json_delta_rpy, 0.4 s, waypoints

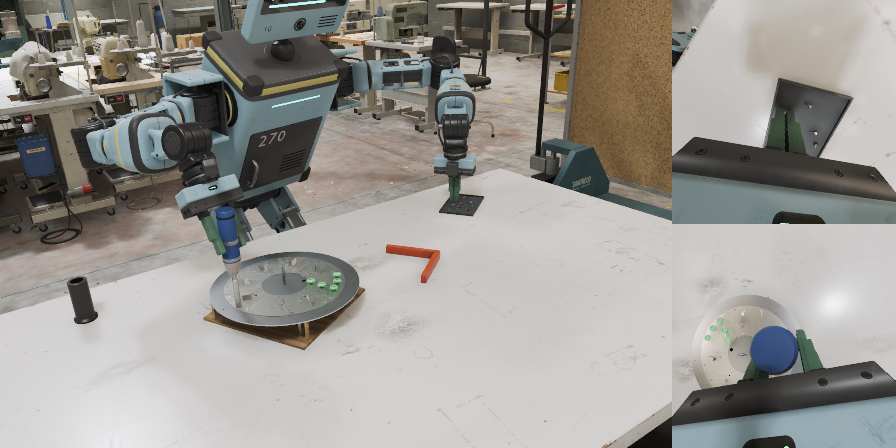R 594 -512 186, 51 0 -86, 0 -100 0, 34. L 488 308 15, 1 0 -100, 91 41 1, 2. Base. Camera 1489 -1026 645, -69 60 -39, 67 74 -6

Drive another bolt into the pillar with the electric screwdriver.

{"right": {"position": {"x": -0.5, "y": 0.8, "z": -0.5}, "rotation": {"roll": 0.2, "pitch": 0.3, "yaw": -0.1}, "grip": 0.00}, "left": {"position": {"x": 0.0, "y": 0.0, "z": -1.0}, "grip": 0.00}, "base": {"forward": -0.1, "left": 0.0, "turn_left": 0.0}}
